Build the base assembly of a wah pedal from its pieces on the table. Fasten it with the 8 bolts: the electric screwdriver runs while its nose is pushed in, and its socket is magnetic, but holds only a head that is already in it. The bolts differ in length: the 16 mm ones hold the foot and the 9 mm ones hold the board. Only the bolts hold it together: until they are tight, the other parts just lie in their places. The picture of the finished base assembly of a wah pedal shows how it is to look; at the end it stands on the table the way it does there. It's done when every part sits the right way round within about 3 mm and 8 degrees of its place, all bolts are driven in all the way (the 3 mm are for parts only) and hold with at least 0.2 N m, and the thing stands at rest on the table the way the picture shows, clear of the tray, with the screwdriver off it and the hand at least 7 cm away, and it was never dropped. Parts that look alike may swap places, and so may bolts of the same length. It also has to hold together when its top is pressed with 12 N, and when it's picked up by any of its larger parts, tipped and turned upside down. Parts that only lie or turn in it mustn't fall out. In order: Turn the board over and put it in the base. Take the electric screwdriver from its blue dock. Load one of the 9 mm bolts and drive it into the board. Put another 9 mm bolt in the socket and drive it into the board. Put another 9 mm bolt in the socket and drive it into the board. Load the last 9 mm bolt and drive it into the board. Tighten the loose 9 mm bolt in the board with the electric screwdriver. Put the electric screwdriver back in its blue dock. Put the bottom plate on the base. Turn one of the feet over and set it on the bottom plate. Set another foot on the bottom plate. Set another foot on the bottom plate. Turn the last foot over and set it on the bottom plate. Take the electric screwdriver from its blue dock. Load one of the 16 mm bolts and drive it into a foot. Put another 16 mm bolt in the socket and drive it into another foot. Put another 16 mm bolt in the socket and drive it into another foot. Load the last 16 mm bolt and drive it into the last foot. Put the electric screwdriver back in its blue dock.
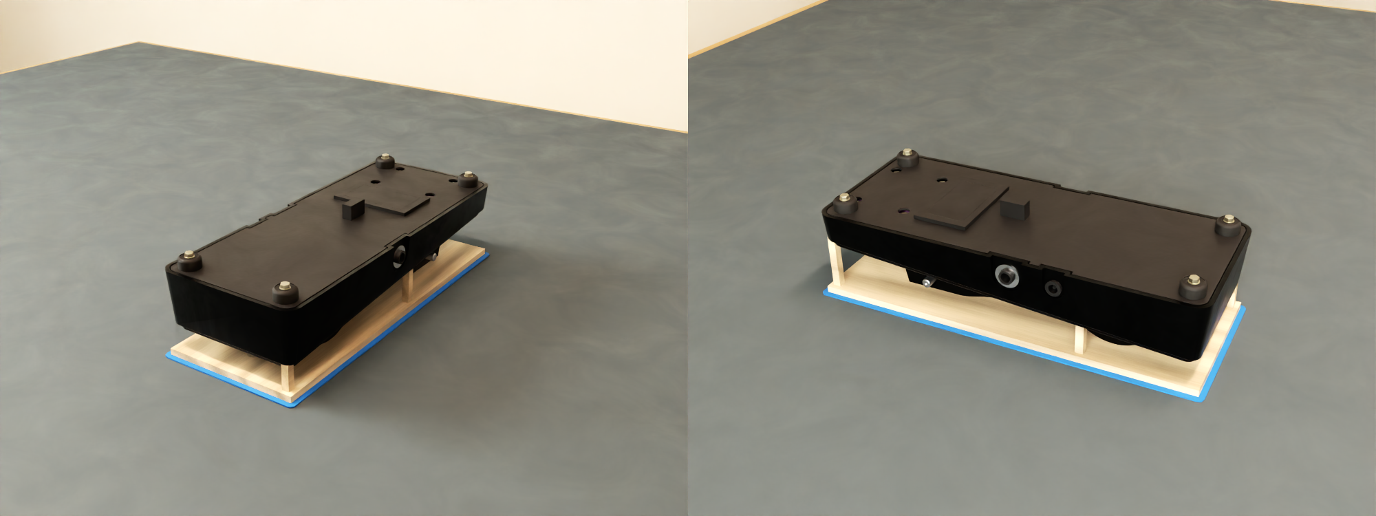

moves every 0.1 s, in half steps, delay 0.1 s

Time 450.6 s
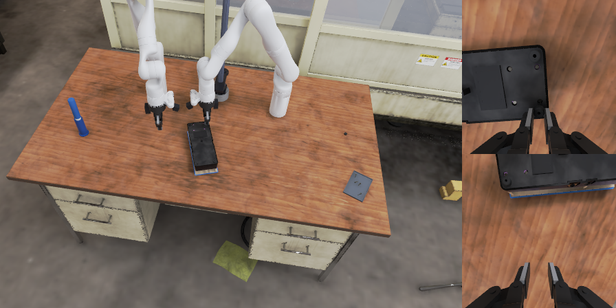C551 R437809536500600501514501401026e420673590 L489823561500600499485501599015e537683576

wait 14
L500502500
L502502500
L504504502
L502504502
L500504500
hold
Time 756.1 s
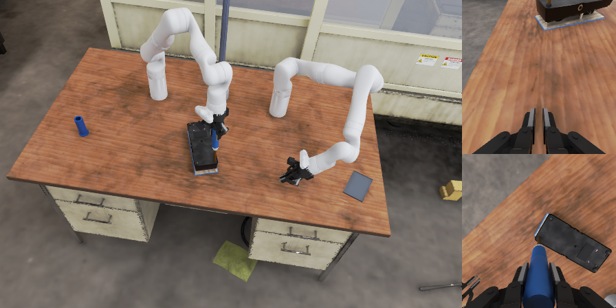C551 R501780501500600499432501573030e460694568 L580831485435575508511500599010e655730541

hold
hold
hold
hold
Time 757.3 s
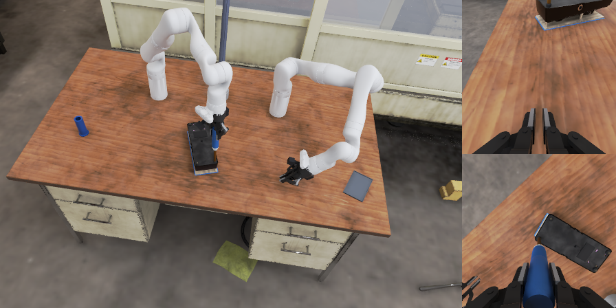C551 R501780501500600499432501573030e460694568 L580831485435575508511500599010e655730541

hold
hold
R498500502
R494484504
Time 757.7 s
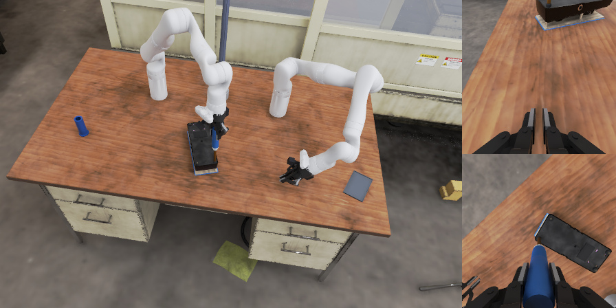C551 R501780501500600499432501573030e460694568 L580831485435575508511500599010e655730541

R471472510502502500500
R440460520502504500500
R410462524504506504500
R402484527502506502500 L500500500
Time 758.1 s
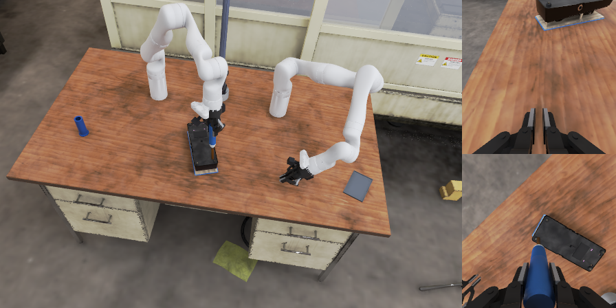C551 R493774504500600499433501574030e453688573 L580831485435575508511500599010e655730541

R398490527500506500500
R398486527500506500500
R398490529502506500500
R396490529500506500500
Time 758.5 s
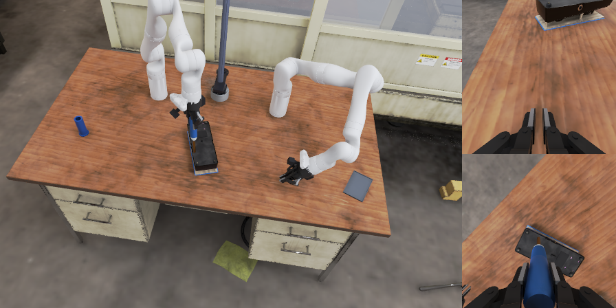C551 R475773509500600500436500577030e444681580 L580831485434575508511500599010e655730541

R394490526500508502500
R400490525500506502500
R400492525502506500500
R396492525500506500500
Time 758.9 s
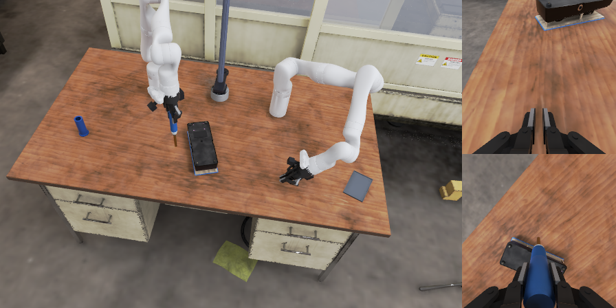C551 R451771515500600500439500580030e432674590 L580831485434575508511500599010e655730541

R396494527500508500500
R400492529500506500500
R398492531500506502500
R395492533500506502500
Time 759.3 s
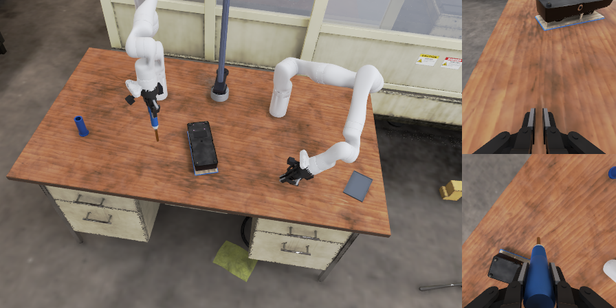C551 R432770520500600500443500582030e426672596 L580831485434575508511500599010e655730541

R395492533502506500500
R396492531502506500500
R398492529500506500500
R398492531500508502500
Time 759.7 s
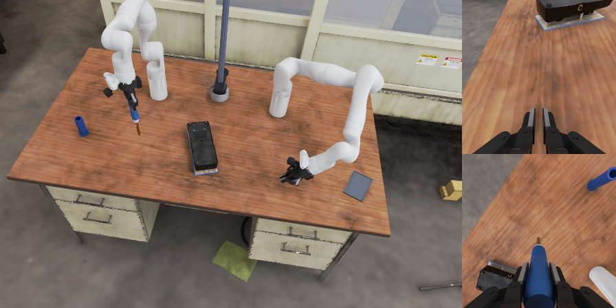C551 R407769528500600500447500585030e420670602 L580831485434575508511500599010e655730541

R398492531500508502500
R400494531500506500500
R400492531500506500500
R398490531500506502500
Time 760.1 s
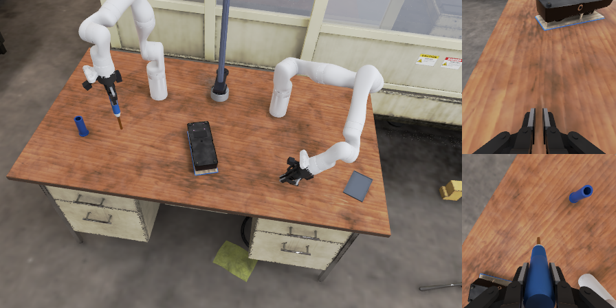C551 R386768534500600500451500587030e417670603 L580831485435575508511500599010e655730541

R398490529500506502500
R396492529500506500500
R396492529500508500500
R398494529500508502500
